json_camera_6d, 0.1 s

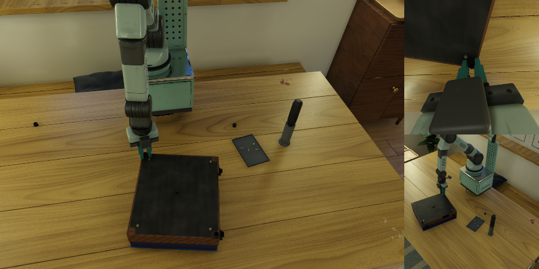R -200 66 1119, -5 68 73, -94 22 -27, 16. Camera 973, 5 -68 -73
{"arm": {"position": [-0.200, 0.066, 1.119], "rotation": [0.346, 0.699, -0.626, -0.937, 0.224, -0.267], "gripper": 0.016}}

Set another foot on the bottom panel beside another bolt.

{"arm": {"position": [-0.200, 0.066, 1.119], "rotation": [0.338, 0.701, -0.629, -0.940, 0.218, -0.261], "gripper": 0.031}}
